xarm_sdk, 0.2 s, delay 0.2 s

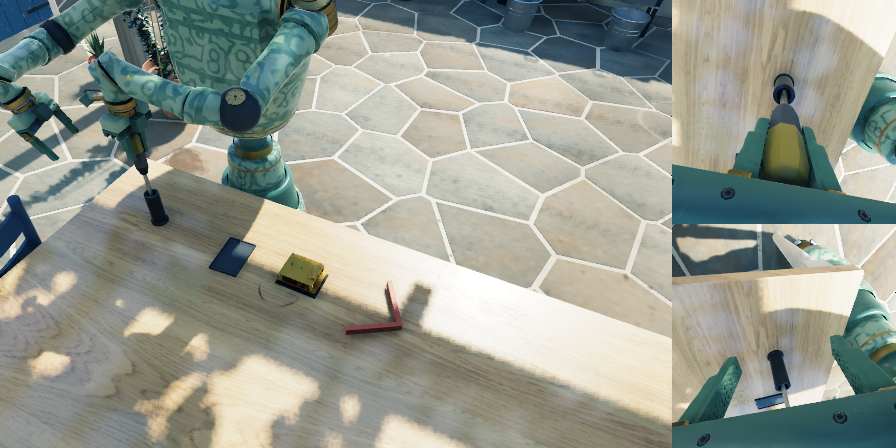R 407 -305 208, -21 33 -92, -96 -22 14, 90. L 384 -75 242, 0 -1 -100, -100 0 0, 31. Base. Camera 1052 728 983, -64 -26 -72, -41 91 3
right.set_servo_cartesian([407.0, -304.7, 208.5, 171.1, 21.2, -80.4])
right.set_gripper_position(695)
left.set_servo_cartesian([383.7, -75.4, 242.0, -179.9, -0.6, -90.0])
left.set_gripper_position(237)
base.move(0.0, 0.0, 0.0)

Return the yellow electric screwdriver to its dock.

right.set_servo_cartesian([406.8, -304.7, 208.4, 171.1, 21.2, -80.5])
left.set_servo_cartesian([383.6, -75.6, 235.9, -179.8, -0.6, -90.0])
left.set_gripper_position(0)
